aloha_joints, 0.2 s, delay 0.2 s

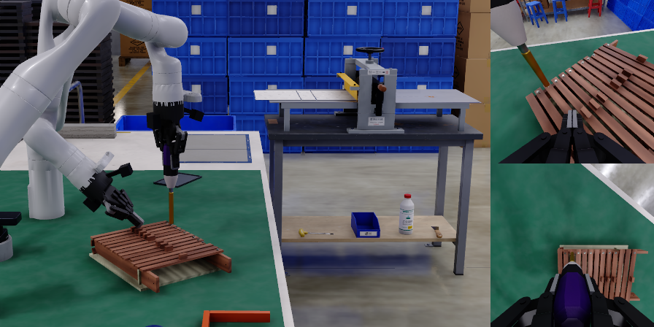R joints 30 41 -37 69 25 76 -30, 435 83 227, 2 1 -100, 57 -82 0, 34. L joints 61 41 -22 134 -84 -58 18, 346 34 86, 72 -1 -70, -9 -99 -8, 0. Camera 585 -1731 669, 2 97 -24, 100 -2 0
[1.073, 0.723, -0.376, 2.333, -1.461, -1.020, 0.320, 0.00, 0.516, 0.721, -0.643, 1.205, 0.433, 1.324, -0.521, 0.39]

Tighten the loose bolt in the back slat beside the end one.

[1.069, 0.732, -0.375, 2.331, -1.459, -1.013, 0.321, 0.00, 0.517, 0.724, -0.641, 1.206, 0.434, 1.324, -0.522, 0.28]
